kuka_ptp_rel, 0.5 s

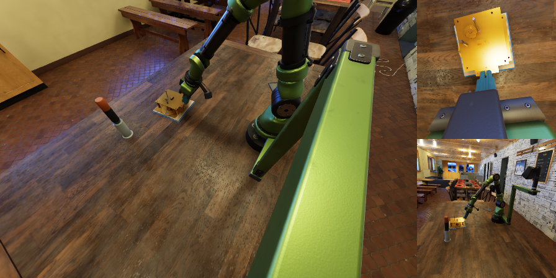R joints -19 15 -11 128 7 16 -11, 397 62 79, 39 6 -92, 10 -99 -2, 2. Camera 19 441 534, 30 -46 -83, -84 -55 0

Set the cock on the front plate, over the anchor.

PTP_REL {A1 0.34, A2 0.49, A3 0.38, A4 0.09, A5 0.52, A6 -0.68, A7 -0.15}
GRIP(0.0)
